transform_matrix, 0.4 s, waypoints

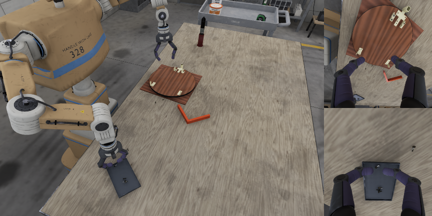R 412 -351 18, 0 1 -100, 62 79 1, 19, tips 0 -18 130, 0 18 131. L 402 287 171, 15 -10 -98, 89 44 9, 64, tips 0 40 146, 0 -40 146. Base. Camera 759 -700 824, -25 65 -71, 93 37 1
right matrix: -0.786 0.619 0.003 0.412 0.619 0.786 0.007 -0.351 0.003 0.007 -1.000 0.018; gripper: 0.019; thumb: 0.000 -0.018 0.130; index: 0.000 0.018 0.131
left matrix: -0.428 0.892 0.149 0.402 0.891 0.444 -0.097 0.287 -0.152 0.091 -0.984 0.171; gripper: 0.064; thumb: 0.000 0.040 0.146; index: 0.000 -0.040 0.146
base: 0.000 0.000 0.000

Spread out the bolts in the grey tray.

right matrix: -0.786 0.619 0.004 0.413 0.619 0.785 0.007 -0.353 0.001 0.008 -1.000 0.002; thumb: 0.000 -0.019 0.130
left matrix: -0.428 0.892 0.149 0.402 0.891 0.444 -0.096 0.287 -0.152 0.091 -0.984 0.171; thumb: 0.000 0.041 0.146
base: 0.000 -0.001 0.000
